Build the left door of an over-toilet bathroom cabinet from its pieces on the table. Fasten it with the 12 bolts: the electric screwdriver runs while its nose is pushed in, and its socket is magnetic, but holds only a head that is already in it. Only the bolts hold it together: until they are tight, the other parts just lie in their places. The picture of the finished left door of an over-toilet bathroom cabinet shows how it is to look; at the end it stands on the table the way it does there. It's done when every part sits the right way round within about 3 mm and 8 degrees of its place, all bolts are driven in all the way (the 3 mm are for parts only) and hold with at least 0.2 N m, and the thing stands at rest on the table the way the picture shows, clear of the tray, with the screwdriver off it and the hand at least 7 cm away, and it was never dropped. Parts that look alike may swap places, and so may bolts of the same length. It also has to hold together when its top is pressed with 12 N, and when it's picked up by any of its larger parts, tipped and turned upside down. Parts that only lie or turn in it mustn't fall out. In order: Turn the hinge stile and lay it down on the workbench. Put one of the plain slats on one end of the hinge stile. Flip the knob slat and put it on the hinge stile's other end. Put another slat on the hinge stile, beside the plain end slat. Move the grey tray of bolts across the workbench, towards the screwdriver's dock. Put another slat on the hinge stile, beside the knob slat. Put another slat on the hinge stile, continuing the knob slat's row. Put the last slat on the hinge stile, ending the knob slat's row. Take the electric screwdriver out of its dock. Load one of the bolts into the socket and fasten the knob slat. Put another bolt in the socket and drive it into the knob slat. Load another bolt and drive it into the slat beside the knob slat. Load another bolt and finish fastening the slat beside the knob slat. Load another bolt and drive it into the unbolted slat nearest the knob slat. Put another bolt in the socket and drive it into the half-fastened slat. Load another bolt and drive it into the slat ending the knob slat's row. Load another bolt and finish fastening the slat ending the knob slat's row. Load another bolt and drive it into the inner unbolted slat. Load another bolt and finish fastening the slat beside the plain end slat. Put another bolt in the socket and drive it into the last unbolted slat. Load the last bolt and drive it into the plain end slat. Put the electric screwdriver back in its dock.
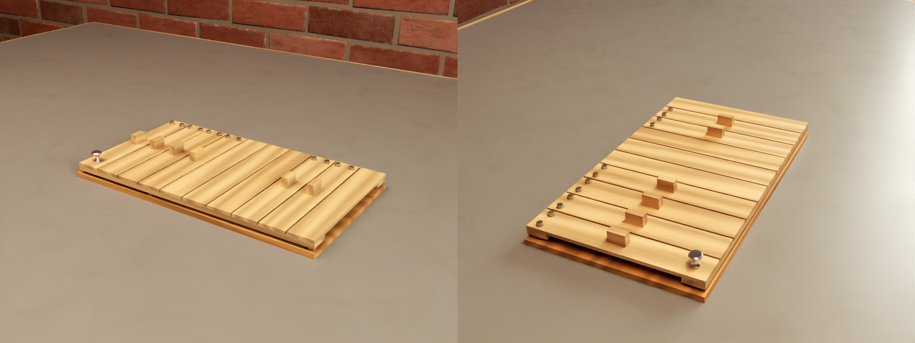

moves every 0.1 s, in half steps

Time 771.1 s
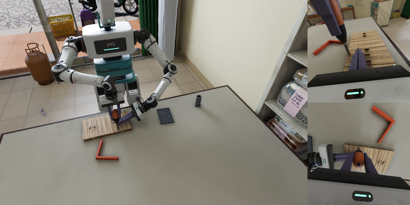C542 R437717458501600499404500471037e365649483 L434740470415540467463500593002e525693556

hold
hold
R499510502
hold
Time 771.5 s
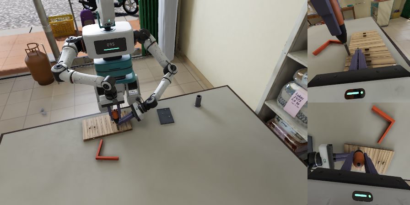C542 R436717458501600499404501471037e365649482 L434740470415540467463500593002e525693556

hold
hold
hold
hold
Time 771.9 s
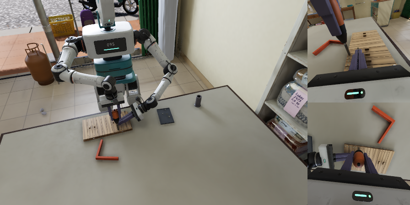C542 R437717459501600499404500471037e365649483 L434740470415540467463500593002e525693556

hold
hold
hold
hold
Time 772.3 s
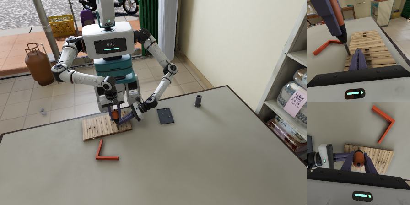C542 R437718459501600499404500471037e365649482 L434740470415540467463500593002e525693556

L501504498
L501506498
L500508500
L500506500
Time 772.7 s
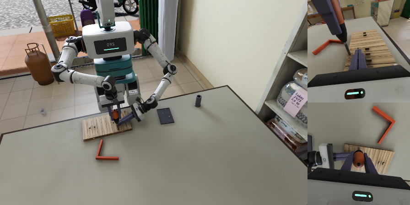C542 R436718459501600499405500470037e365649482 L434741469415540467463500593002e524693556

L500504500
L500504500
hold
hold
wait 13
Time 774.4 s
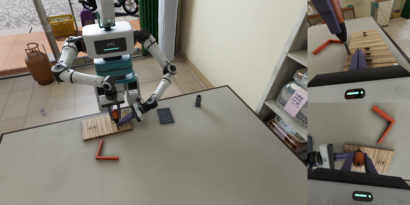C542 R436718459501600499404500471037e365649483 L434741469415540466463500593002e524694556

R499504502
R499498502
R499492502
R499482502
